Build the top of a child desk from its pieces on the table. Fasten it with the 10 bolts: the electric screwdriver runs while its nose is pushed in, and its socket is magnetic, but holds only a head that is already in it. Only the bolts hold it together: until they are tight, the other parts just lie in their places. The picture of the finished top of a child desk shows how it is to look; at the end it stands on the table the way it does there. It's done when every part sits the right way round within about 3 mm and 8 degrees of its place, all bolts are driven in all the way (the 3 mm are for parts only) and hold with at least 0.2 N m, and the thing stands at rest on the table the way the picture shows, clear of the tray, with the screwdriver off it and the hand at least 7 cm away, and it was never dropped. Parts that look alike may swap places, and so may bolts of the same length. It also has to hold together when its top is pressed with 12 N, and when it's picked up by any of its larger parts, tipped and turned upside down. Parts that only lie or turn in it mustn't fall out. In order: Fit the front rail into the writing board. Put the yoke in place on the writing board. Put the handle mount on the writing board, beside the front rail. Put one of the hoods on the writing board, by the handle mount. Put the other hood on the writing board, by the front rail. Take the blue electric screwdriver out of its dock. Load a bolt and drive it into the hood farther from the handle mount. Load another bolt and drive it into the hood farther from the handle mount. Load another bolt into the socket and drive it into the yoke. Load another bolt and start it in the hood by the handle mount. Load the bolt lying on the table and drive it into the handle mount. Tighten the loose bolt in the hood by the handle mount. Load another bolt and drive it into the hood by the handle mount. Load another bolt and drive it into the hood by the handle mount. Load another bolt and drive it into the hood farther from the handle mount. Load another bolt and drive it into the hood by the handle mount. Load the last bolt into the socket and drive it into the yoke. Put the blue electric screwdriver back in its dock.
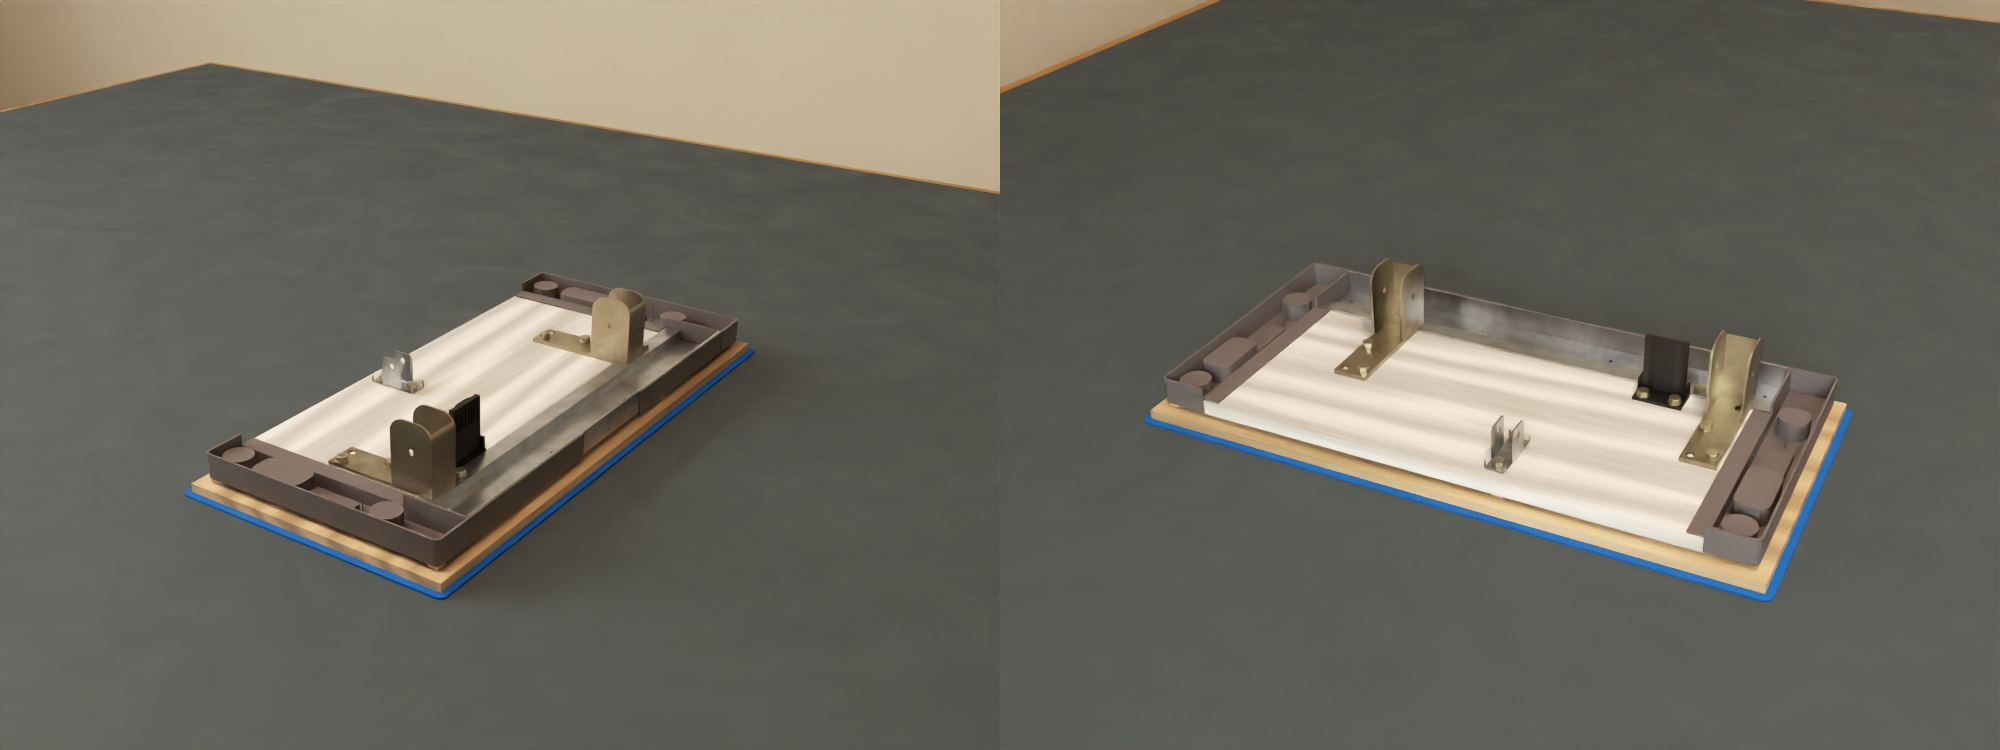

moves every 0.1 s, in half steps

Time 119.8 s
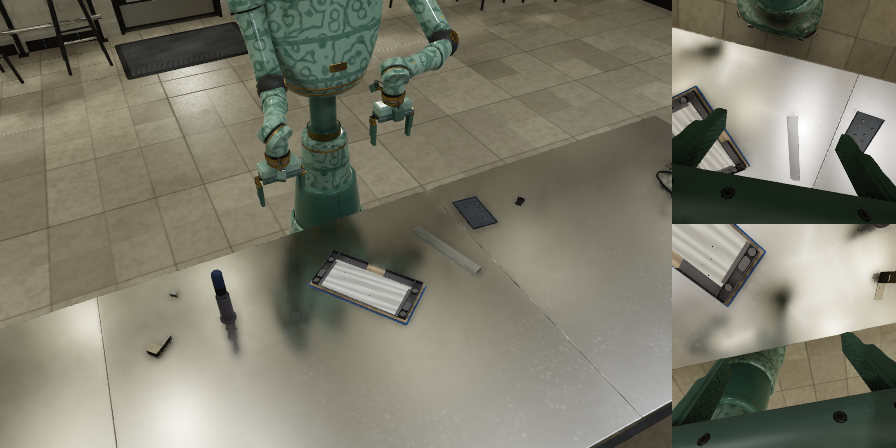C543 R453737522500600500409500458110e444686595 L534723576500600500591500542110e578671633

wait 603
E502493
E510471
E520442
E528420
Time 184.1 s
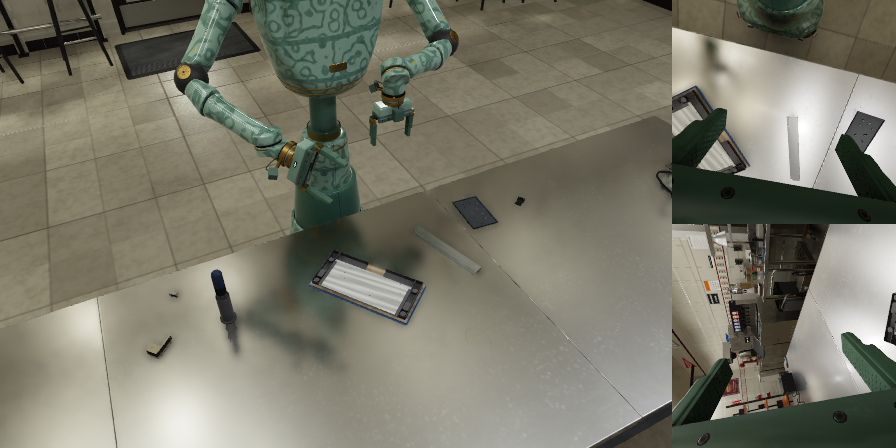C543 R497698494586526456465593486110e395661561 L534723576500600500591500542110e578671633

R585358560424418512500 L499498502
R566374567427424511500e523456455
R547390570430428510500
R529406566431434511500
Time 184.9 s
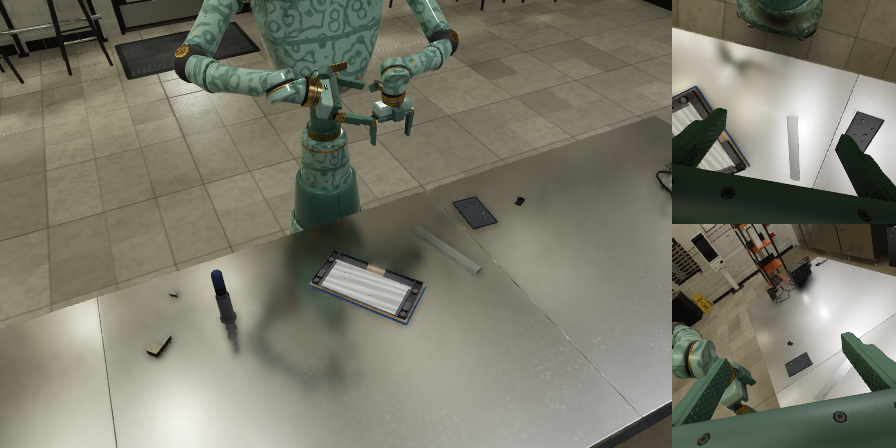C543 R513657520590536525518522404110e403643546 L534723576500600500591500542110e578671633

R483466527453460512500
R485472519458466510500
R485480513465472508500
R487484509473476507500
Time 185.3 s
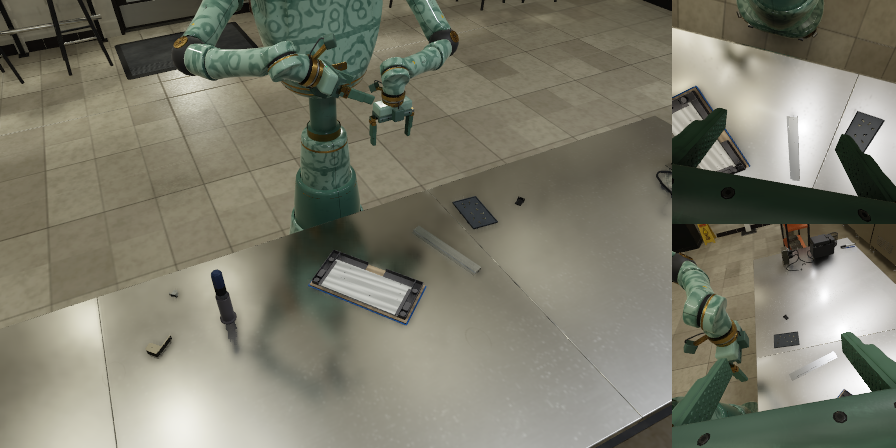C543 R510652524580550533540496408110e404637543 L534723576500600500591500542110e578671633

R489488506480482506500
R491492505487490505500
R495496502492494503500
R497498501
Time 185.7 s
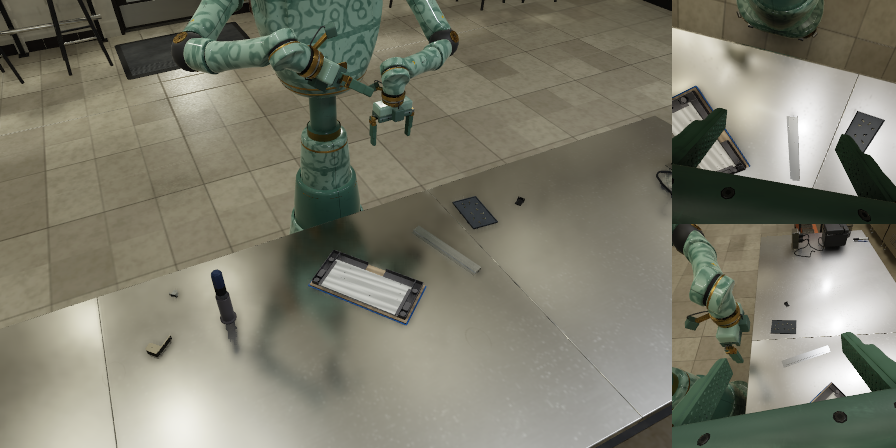C543 R508650525574558534550486415110e405634542 L534723576500600500591500542110e578671633

hold
hold
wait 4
L501498498
L504492495
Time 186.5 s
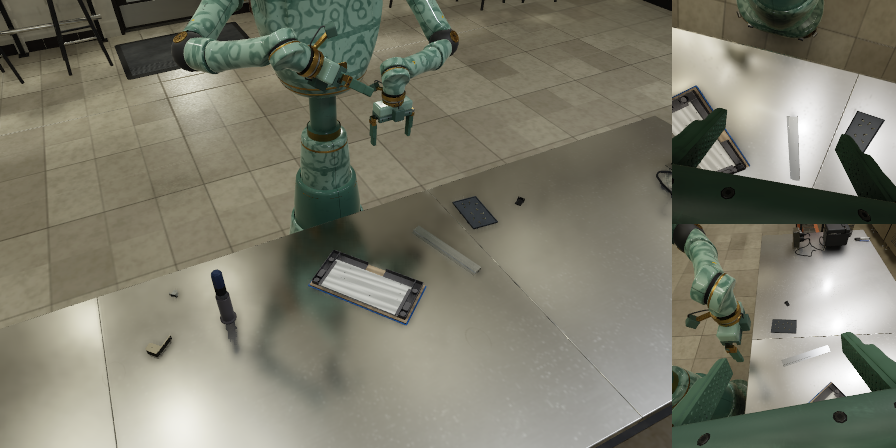C543 R507650525574558534551485415110e405634542 L534723576500600500591500542110e578671633

L510484487501502498500e513482482
L518474480502502496500e521466468
L525464474504502495500e525454461
L532452468504500495500e529442456
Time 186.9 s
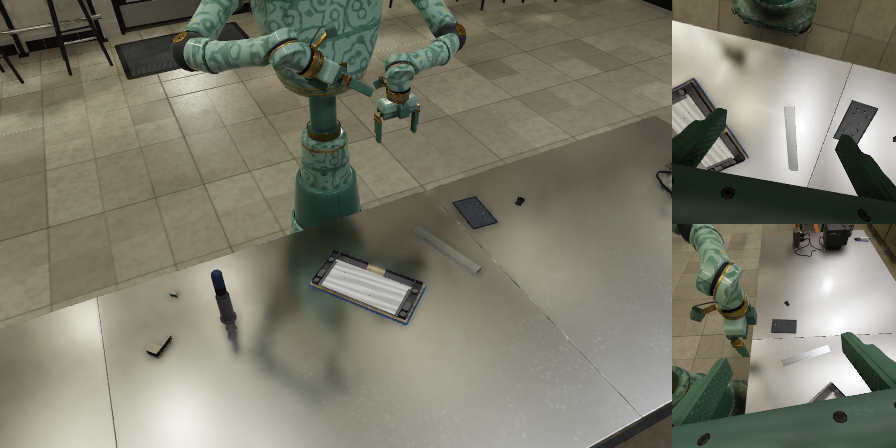C543 R507650525574558534551485415110e405634542 L539716571503600502591497540110e582665627

L541442464505498494500e533428451
L549432465506496492500e533416451
L553420465506494492500e533406456
L557410467506492492500e531398461
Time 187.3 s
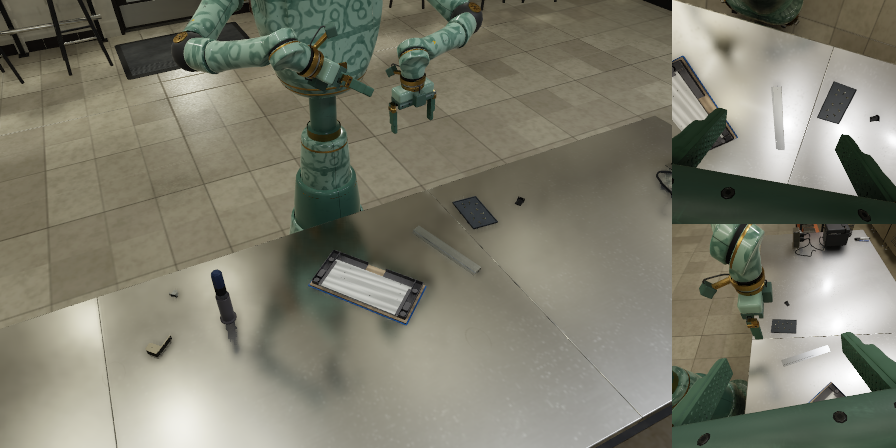C543 R507650525574558534551485415110e405634542 L550701563509599506589490544110e590647617

L558402469506488492500e528392469
L556398473505484494500e523390478
L554396478502482495500e519392487
L549396485502482496500e515398496
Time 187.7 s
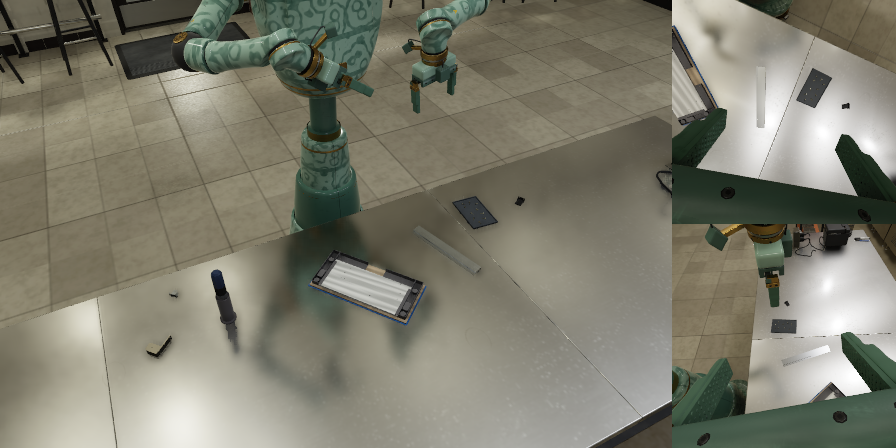C543 R507650525574558534551485415110e405634542 L561681557512599509584485552110e595623612

Re498494499 L542400490502482496500
L534412493499484497500e505420504
Re497498501 L526426496498486499500
L520444500498488499500e500448509
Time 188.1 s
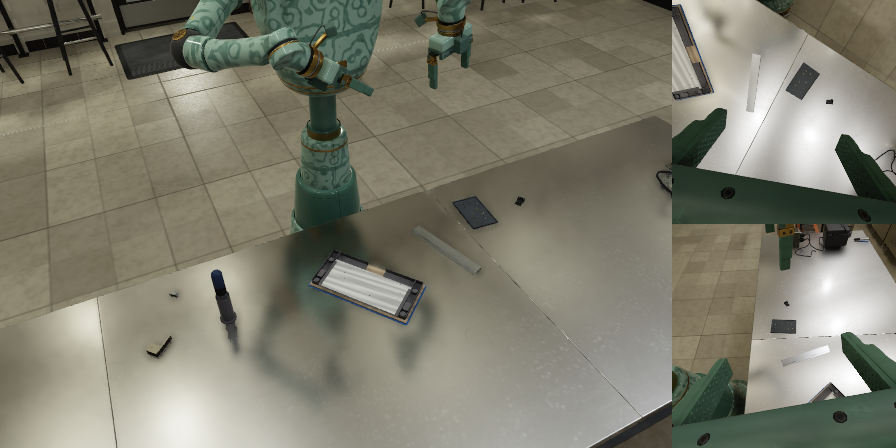C543 R507651525574558534551485415110e405633542 L569661556512599511576484563110e597606614

L513464501500492500500
L507476499500496500500
L502492501
L499500502
hold
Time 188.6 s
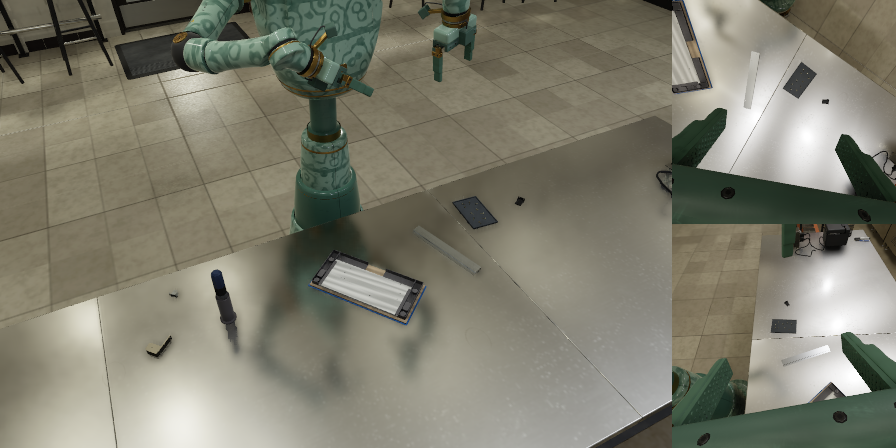C543 R507650525574558534551485415110e405634541 L571656556512599511574484565110e597601615

hold
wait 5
R499504502 L499504502
R499510502e502518501 L499510502
R500516500 L500516500e497504501
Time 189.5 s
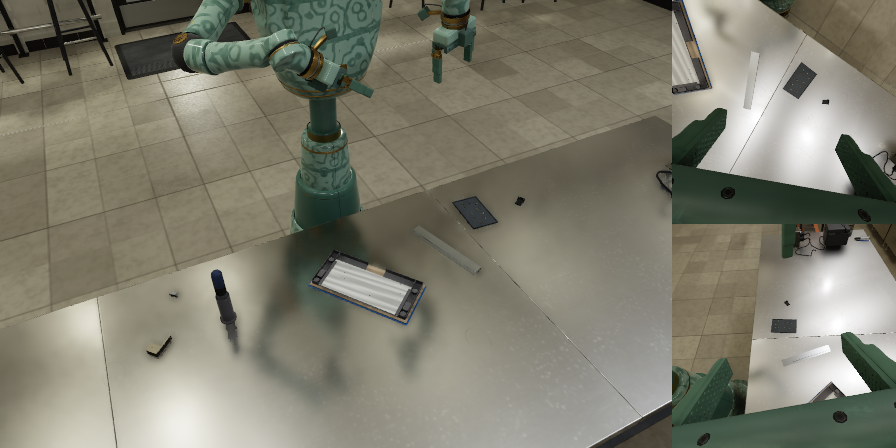C543 R507651525574558534551485415110e405636542 L570658556512599511574484565110e597602614

R500524500e502534501 L500522500
R500528500e502538501 L500526500
R499536502e502544501 L499536502
R499540502e502548501 L499540502
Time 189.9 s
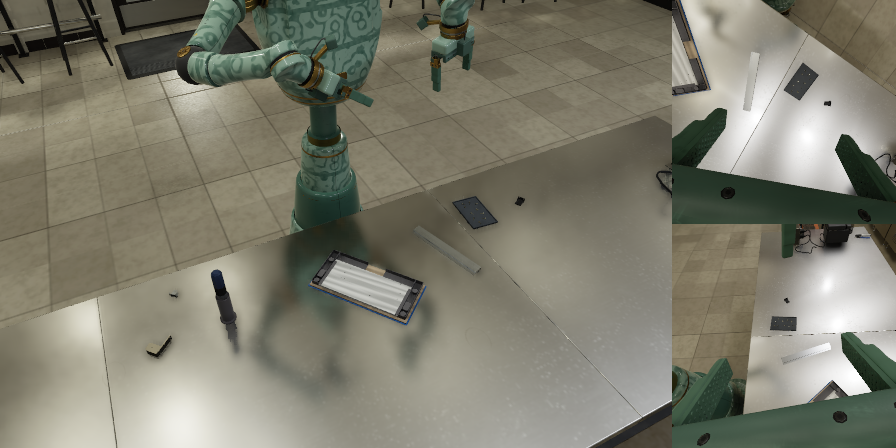C543 R507658525574558534551485415110e406644542 L570664556512599511574484565110e596607614

R502546501e502552501 L499546502e498530499
R502552501e501558498 L500552500
R500554500e501562498 L500554500
R500560500e500568496 L500562500
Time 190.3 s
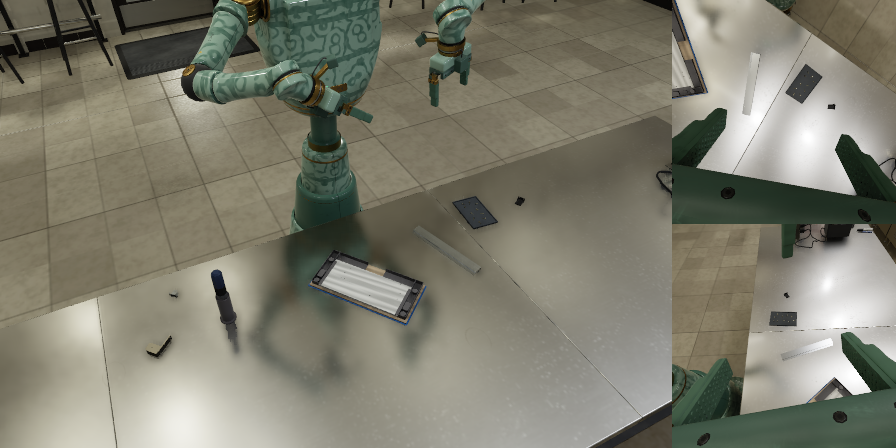C543 R507669525574558534551485415110e406656542 L570676556512599511574484565110e597616614

R500564500e499574493 L502564501e500556500
R499568502e496578489 L501568503e500560500
R499574502e493584486 L499572502e501566498
R500572500e492586479 L498572499e501568498
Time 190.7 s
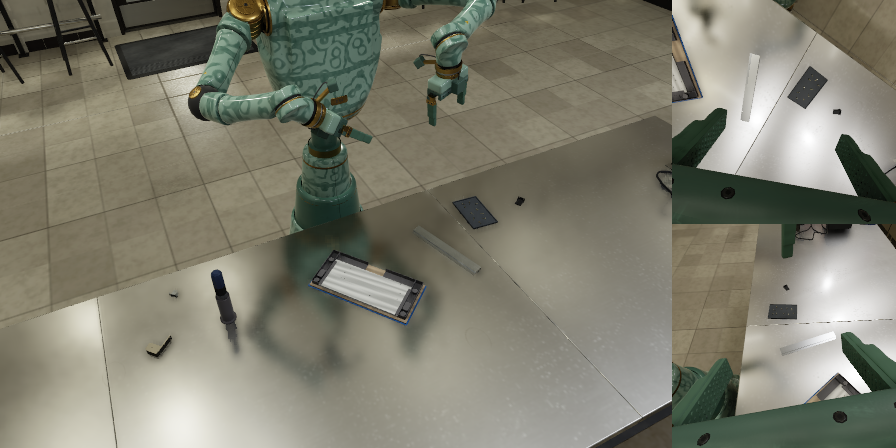C543 R507685525574558534551485415110e407672543 L571691556512599511574484565110e598629613

R500576500e492592474 L500576500e501572498
R502578501502500501500e488598468 L500578500e503572499
R502578501e485602460 L500578500e503572497
R500578500e482606452 L499578502e506572496
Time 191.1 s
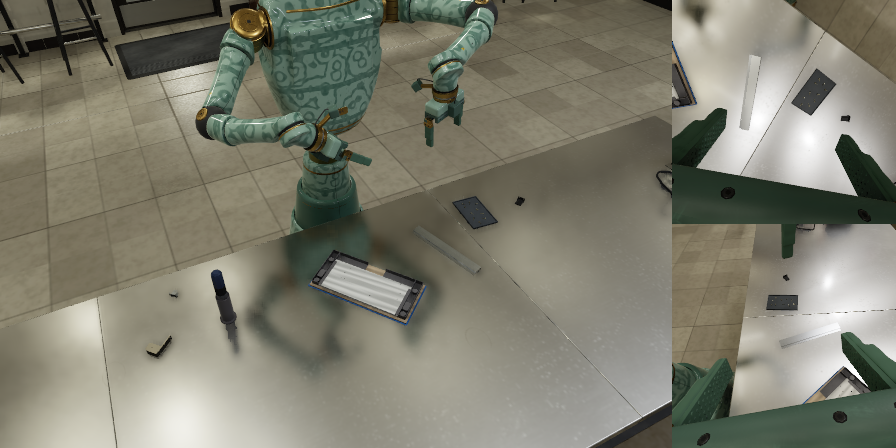C543 R508702525574558535551486415110e408688545 L571709555512599511574484565110e599645612

R500576500e477610444 L499576502e509570495
R499576502e474616436 L499576502e510570493
R500572500e471620428 L500572500e512568492
R500572500e470624421 L502572501502500501500e514566489
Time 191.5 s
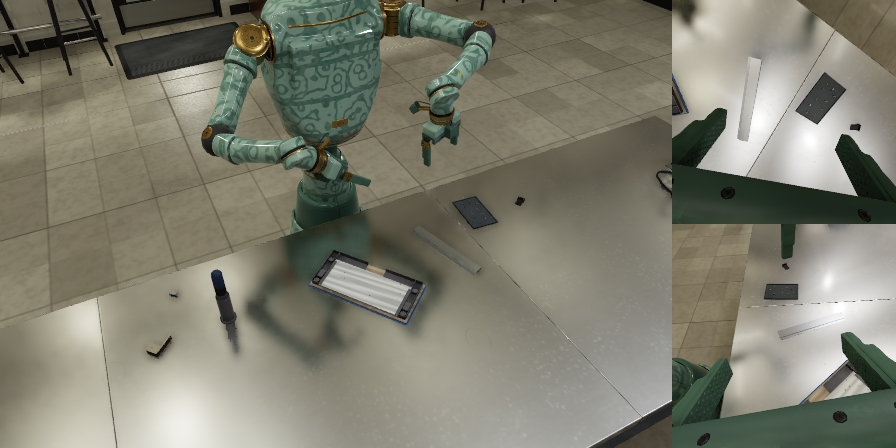C543 R508719525574558535551486415110e409703547 L570725555512599511574484565110e600661611

R500568500e467628413 L502568501e517562488
R499566502e464632405 L499566502e522560486
R501560503e463630398 L497560501e523554484
R499556502e461632392 L499556502e525550483
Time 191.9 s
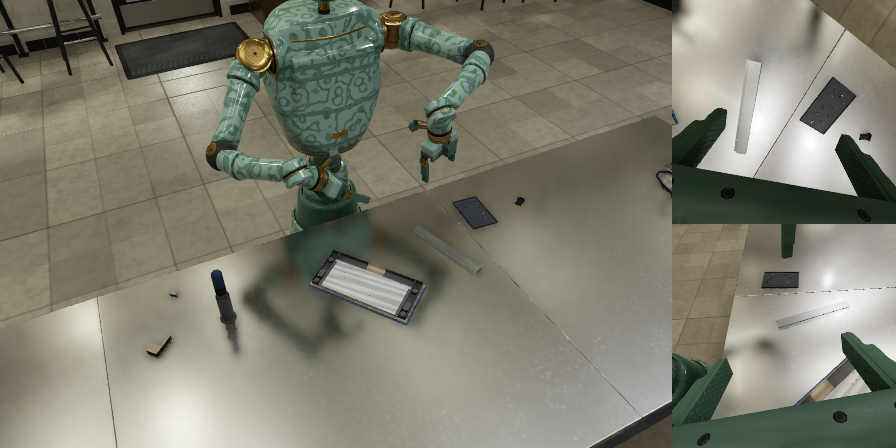C543 R508734525574558535551486415110e409716547 L571740555512599512574483565110e601674610

R500552500e461632388 L500552500e528546482
R500548500e460630385 L500548500e528542482
R499542502e459626382 L499540502e528536482
R499534502e457620382 L499534502e528530482
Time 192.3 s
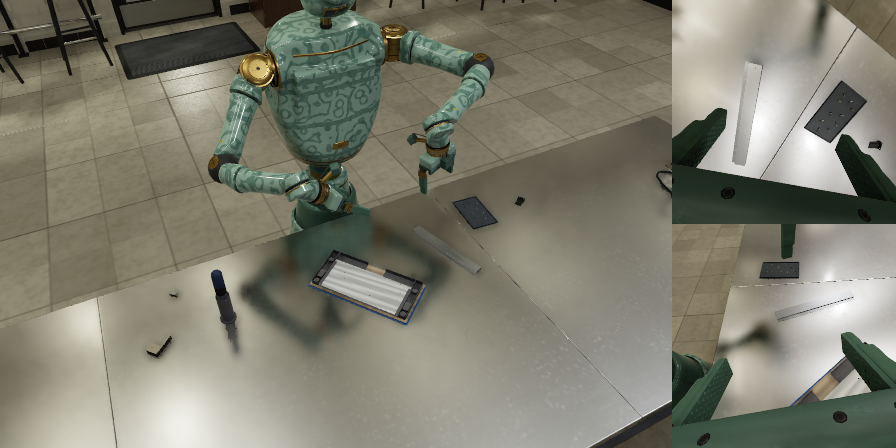C543 R508743525574558535551486415110e408727546 L571750555512599512574484565110e603683609

R499528502e459612382 L499528502e525524483
R499522502e462604386 L499522502e523518484
R499516502e463594389 L500516500498500499500e519510487
R499510502e464582396 L499510502e516504490
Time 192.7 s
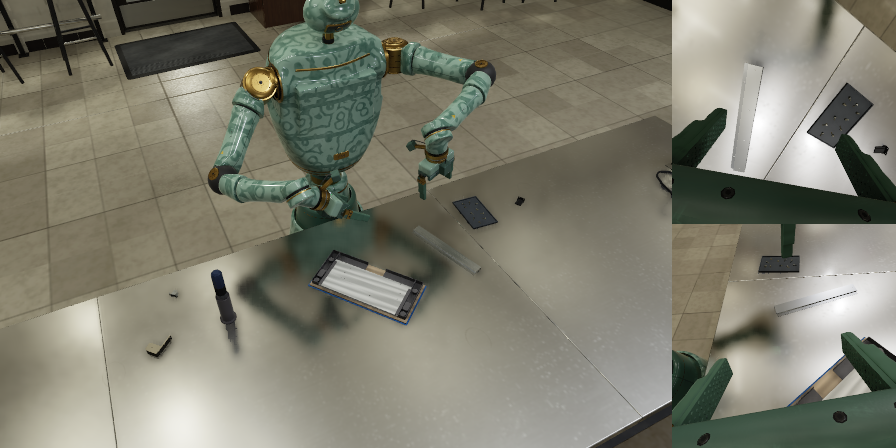C543 R508750525573558535551486415110e407735543 L571756556512599511574484565110e605687608

R498502504499500497500e467568404 Le510498492
Re472556412
Re477546421
Re479542426
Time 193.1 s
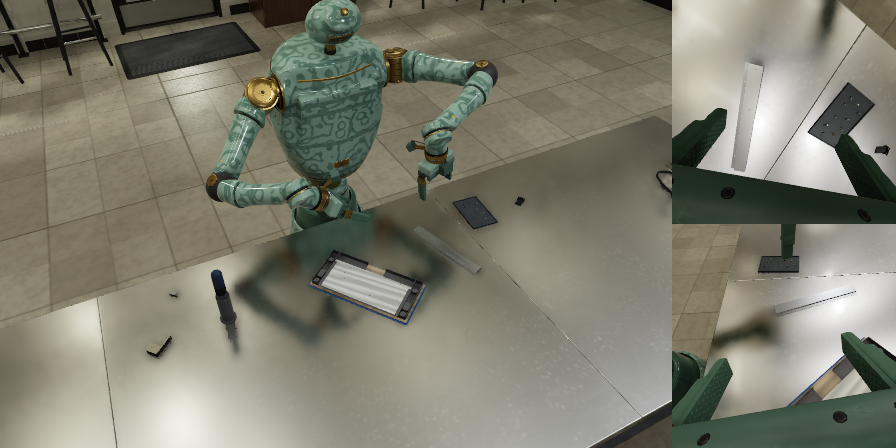C543 R508750525574558534551485415110e406738540 L571756555512599510574484565110e606687607

Re479546426 L499502502
Re479546426
hold
hold
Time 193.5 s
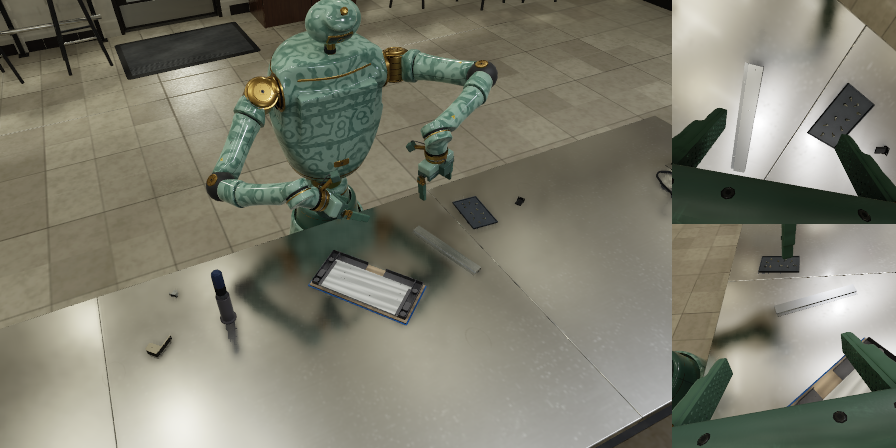C543 R508750525574558534551486415110e406738540 L571757556512599511574484565110e606687607

hold
hold
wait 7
R500506500 L500506500
R500520500e496514494 L500520500
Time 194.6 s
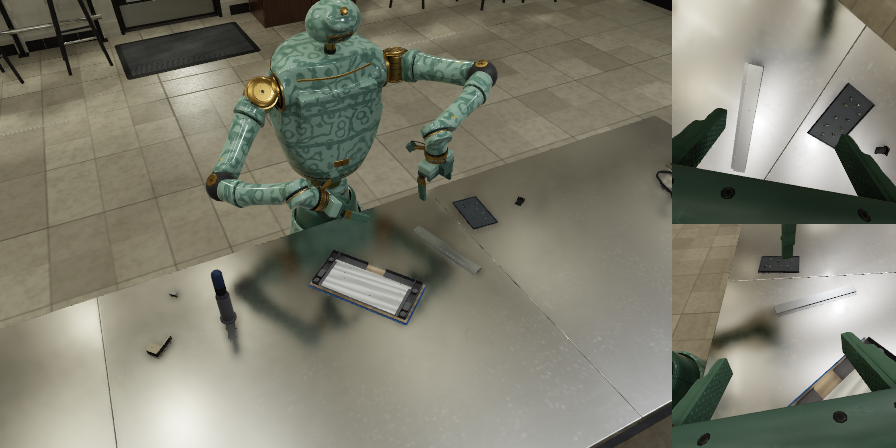C543 R508751525574558534551485415110e405738541 L571757556512599511574484565110e606687607

R500536500e494528489 L500536500502500501500e502516490
R501548498502500501500e493544486 L500550500
R499554497e493552486 L500554500
R499558502e492558483 L499558502e508538486
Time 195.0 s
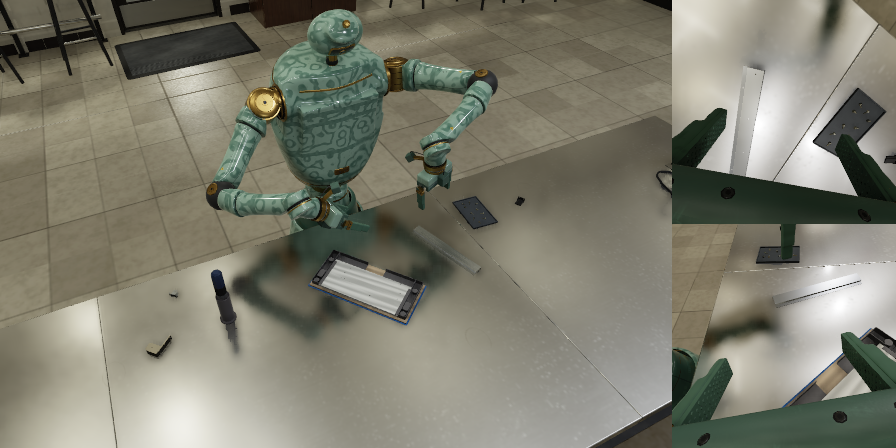C543 R508761525574558535551486415110e404747539 L570768556512599512574484565110e607695605

R499552502e491556481 L500552500
R500546500e490550478 L499544502
R499532502498500499500e488538477 L499532502e506516492
R498514504e490522482 L499516502498500499500
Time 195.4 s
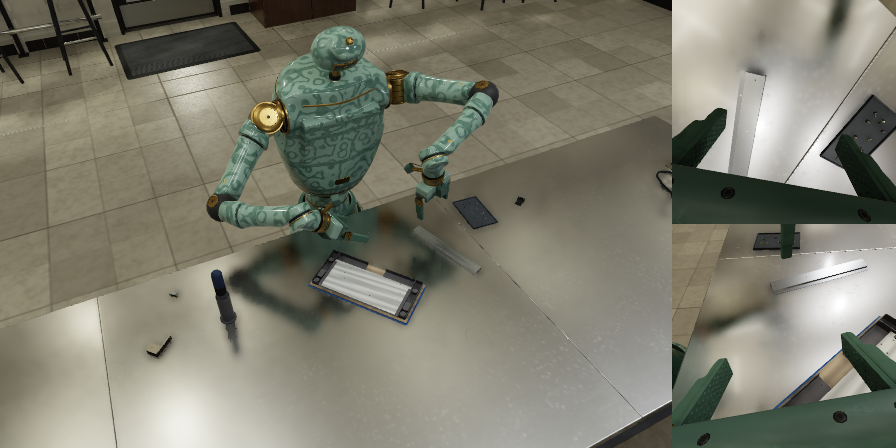C543 R508771525574558534551486415110e403756536 L570778556512599511574484565110e609701602

L499500502e498488499
hold
hold
hold
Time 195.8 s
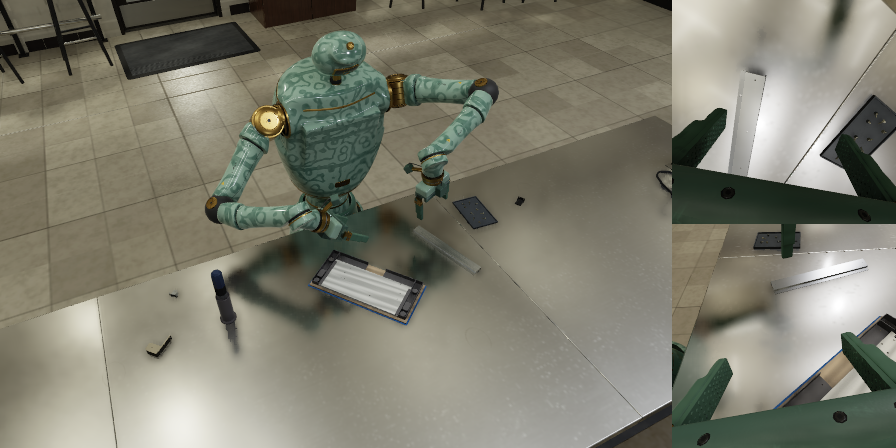C543 R507771525574558534551485415110e402757535 L570777556512599510574484566110e608699602

hold
hold
hold
hold
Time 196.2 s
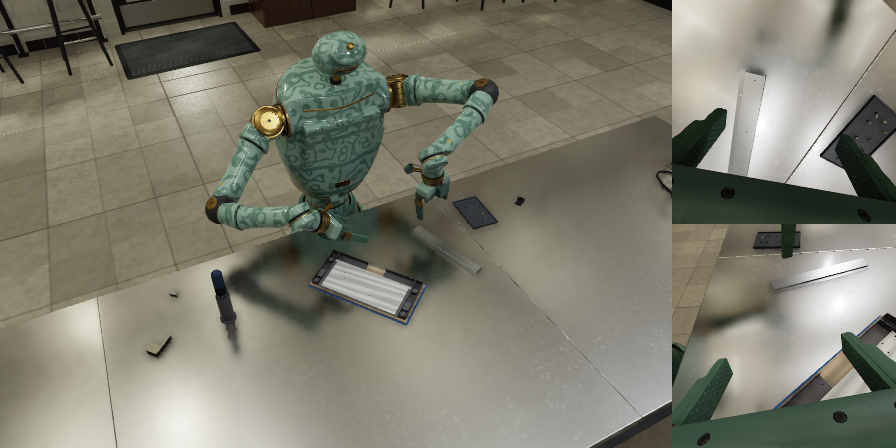C543 R507771525574558534551486415110e402757535 L570778556512599511574484566110e608699602

hold
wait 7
R500502500 L500504500
R500516500e497516492 L500516500
R500534500e497532488 L500534500502500501500e502520490
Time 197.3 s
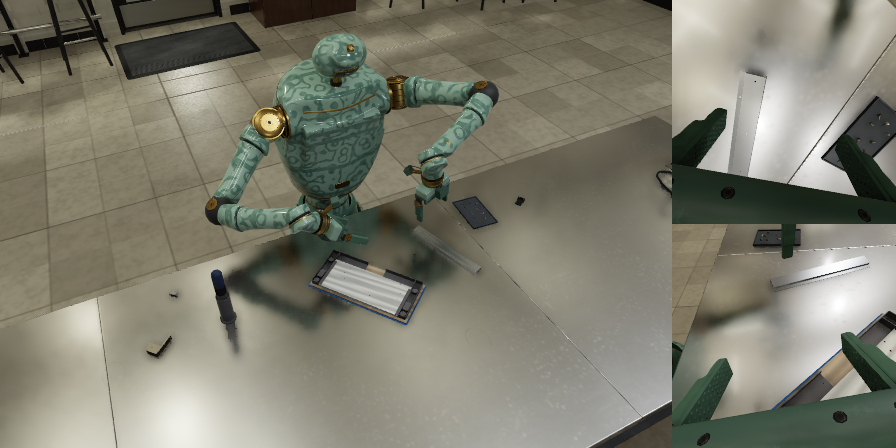C543 R507773525574558534551485415110e402758535 L570779556512599511574484566110e609701601

R501548498502500501500e496546485 L501548498
R501550498e496550485 L498550499
R499550502e494552484 L499550502
R499544502e492548483 L501544503e506526487
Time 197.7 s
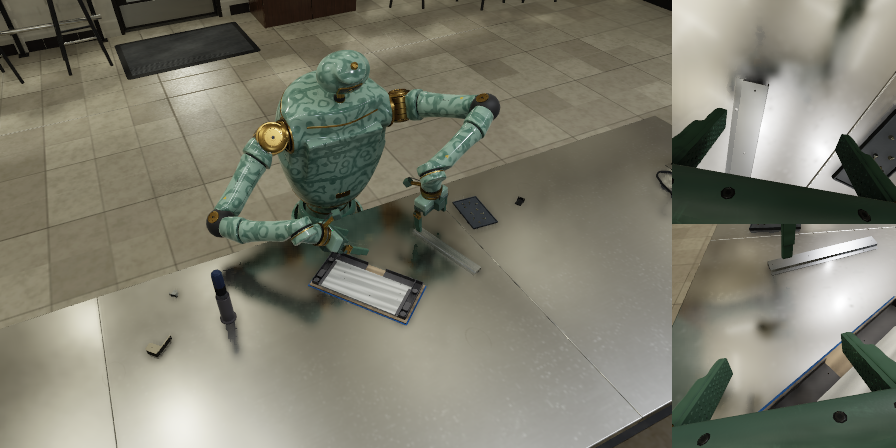C543 R508786525574558535551486415110e401768533 L571792555512599512574484565110e610710598

R499530502e491536485 L499530502
R499510502498500499500 L499510502498500499500e498498495
Re495502496 L499500502
hold
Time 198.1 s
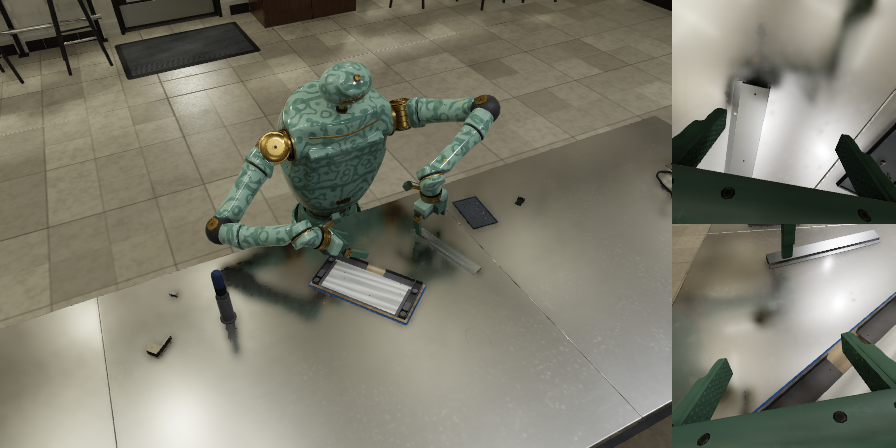C543 R508788525574558534551485415110e400773530 L570794555512599510574484566110e610710597

hold
hold
R500502500
hold
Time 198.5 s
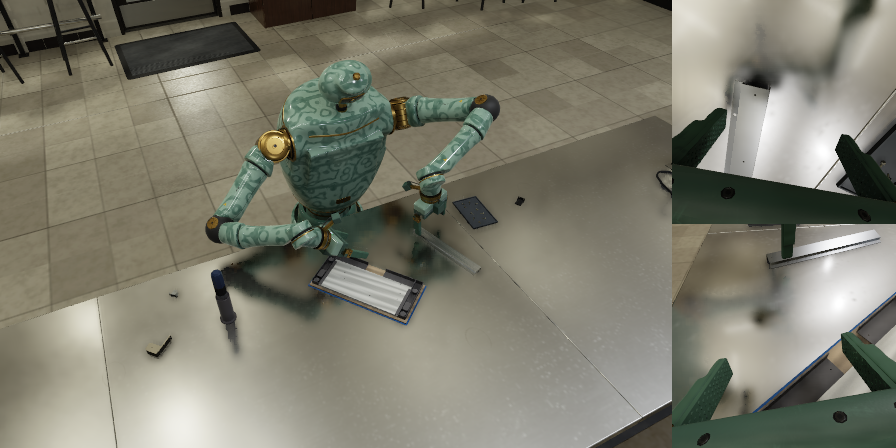C543 R508788525574558534551486415110e400773530 L570795556512599511574484566110e610710597

hold
hold
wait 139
L502498496
L506500487
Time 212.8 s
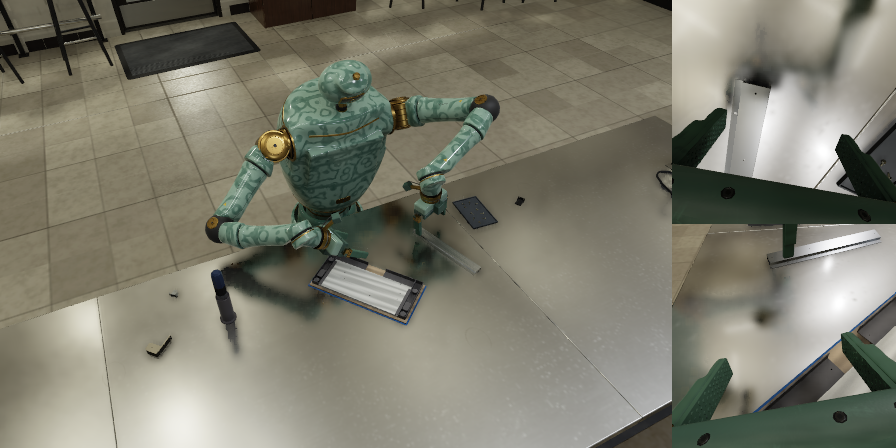C543 R508788525574558534551486415110e400773530 L571795555512599511574484566110e610710597

L514500474
L523500455
L530500439
L534502430
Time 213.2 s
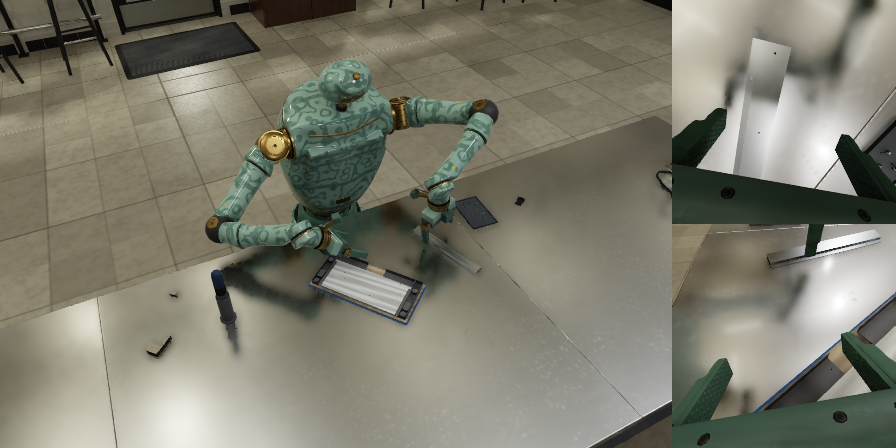C543 R508788525574558534551486415110e400773530 L575795546512599511574484566110e608712594

L533502433498500499482
L526502444
L521500454498500499460
L515502467
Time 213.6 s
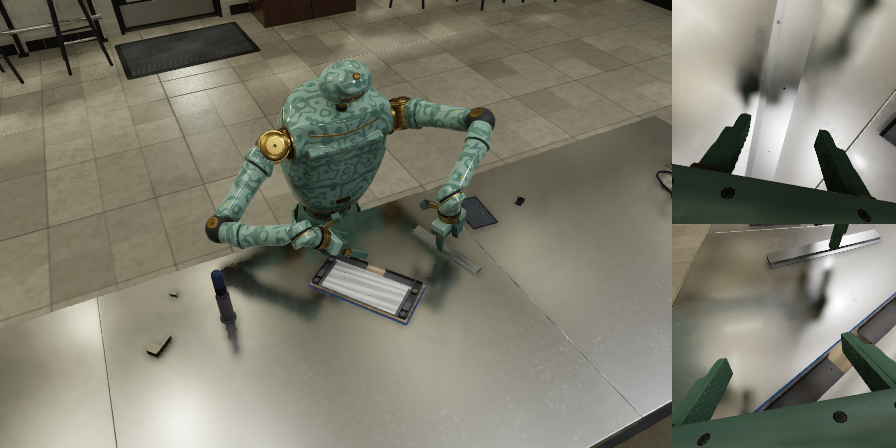C543 R508788525574558534551486415110e400773530 L582796532512599511574484566065e605716588

L514502474498500499482
L513500475
L510498478500500500497
L508500482
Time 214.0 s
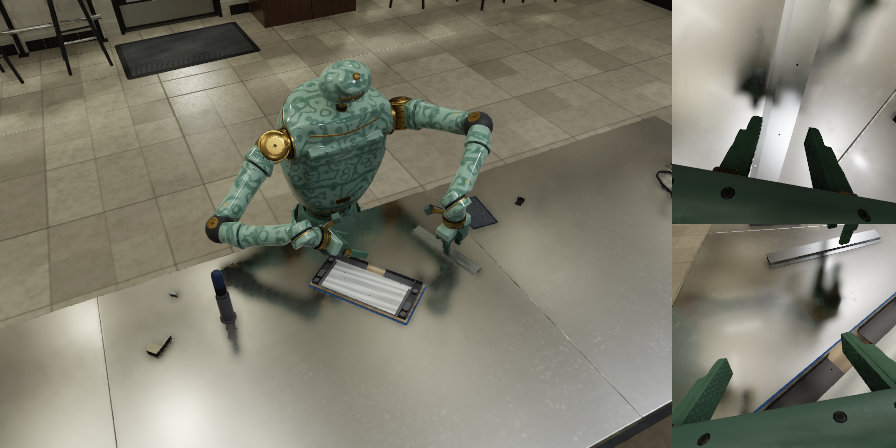C543 R508788525574558534551486415110e400773530 L584796527512599511574484566044e603718585

L505500489
L502498496498500499500
L500498500
hold
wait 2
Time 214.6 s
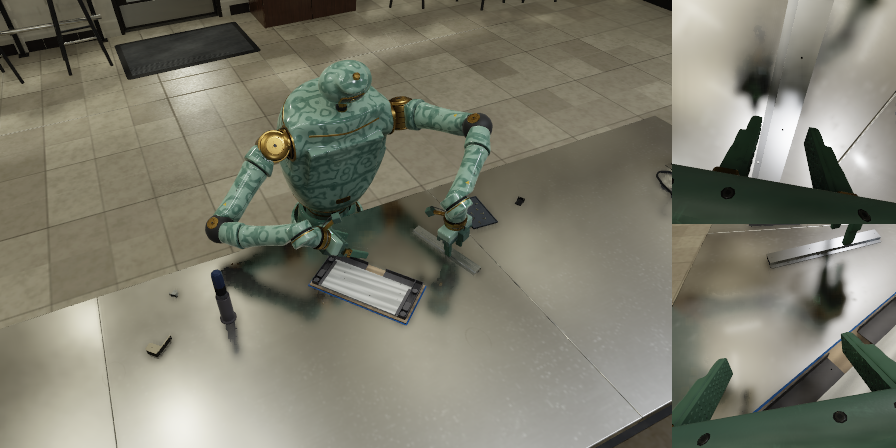C543 R508788525574558534551486415110e400773531 L585796526512599511574484566044e603719584

hold
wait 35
L499498502500500500496
L499502502
L500508500500500500495
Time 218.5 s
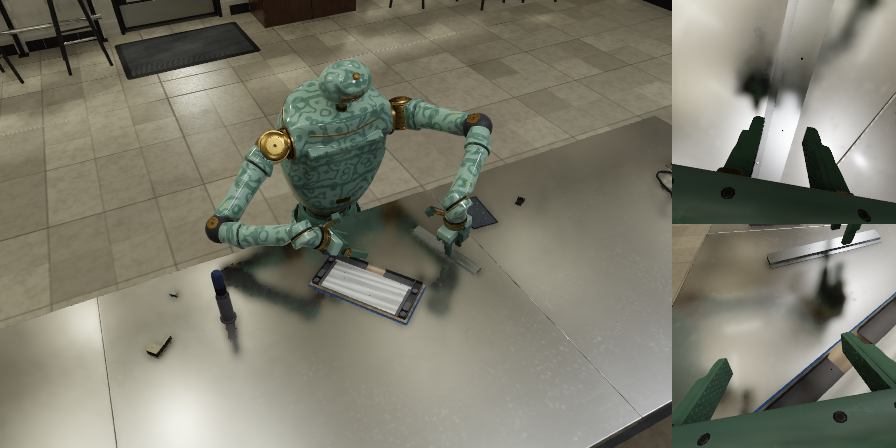C543 R507788525574558534551486415110e400773530 L585797526512599511574484566035e603719584

L502512501
L501514503
L500514504
L503512503
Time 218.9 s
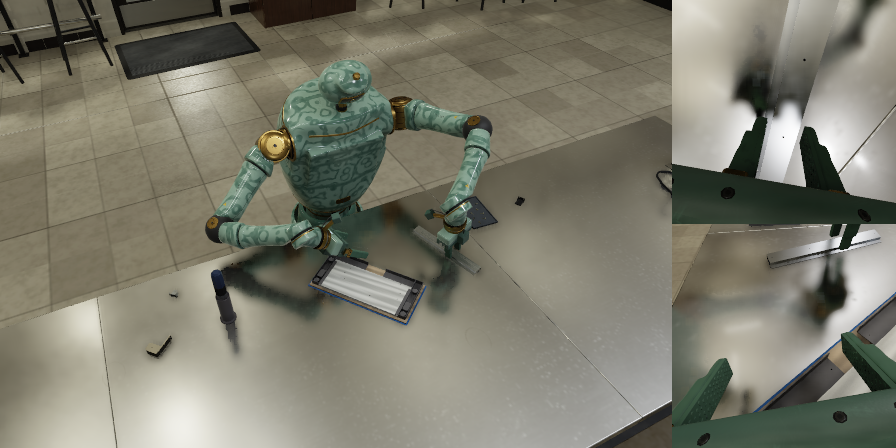C543 R508788525574558534551486415110e400773530 L585800526512599511574484566035e603721584

L503508503
L501506503
hold
hold
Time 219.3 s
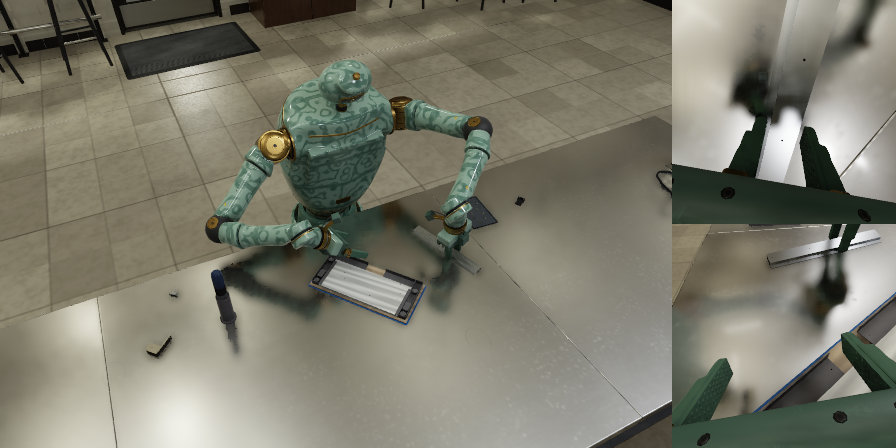C543 R508788525574558534551486415110e400773530 L586801526512599511574484566035e604722584

L498498499500500500478
hold
hold
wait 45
R499496502
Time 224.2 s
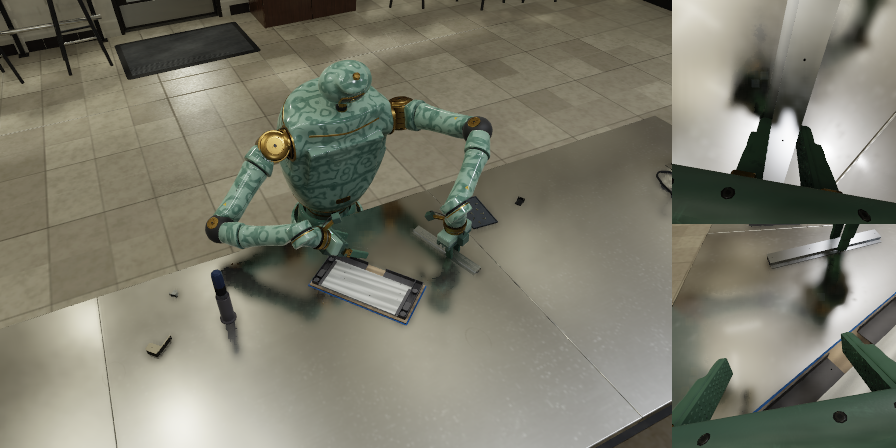C543 R508788525574558534551486415110e400773530 L585801526512599511574484566027e603722584

R499488502 L500494500
R500478500498500499500 L502488501
R502464501497498497500 L501480503
R506452501496494494500 L499470502
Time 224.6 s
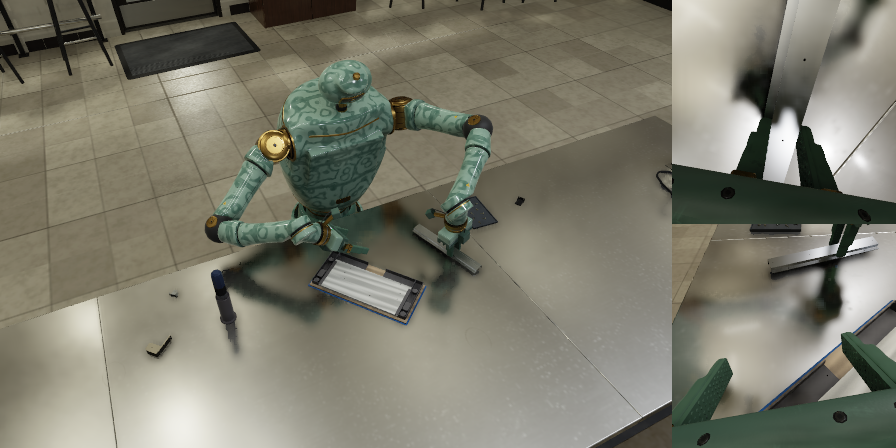C543 R508784525574557534551484415110e400771529 L586799526512599511574484566027e604720584

R513446500491490485500 L497456501
R521442497486484478500 L495448502498500504500
R528438495480480471500 L488444503492498512500
R532440497478476466500 L478444501486496520500
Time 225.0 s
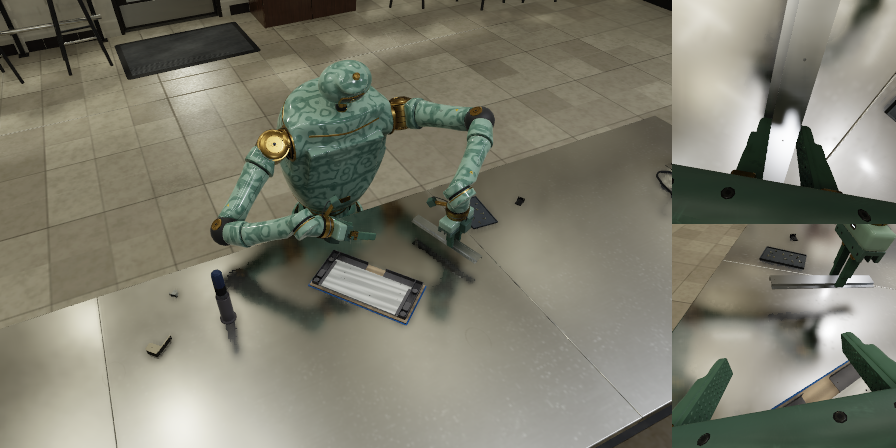C543 R513770524579548538557464426110e405771526 L584787526506600507574491567027e605715588

R533440500479474464500 L468450503482494529500
R534438498477474463500 L459454503476492538500
R534440498477474463500 L456456504472492542500
R531442499477474463495 L454456505471492544500
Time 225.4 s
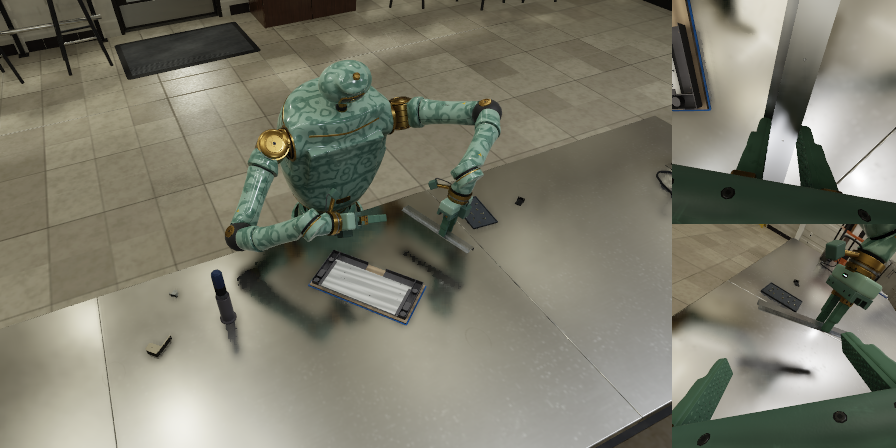C543 R520757523581533548557437447106e416774523 L575777527478597487568524569027e613715599

R527444499478476466500 L452456504473492545500
R525450498481478469481 L453454503473492545500
R521458498484482473500 L454450503470492546500
R516466499488486479469 L457450502470492546500
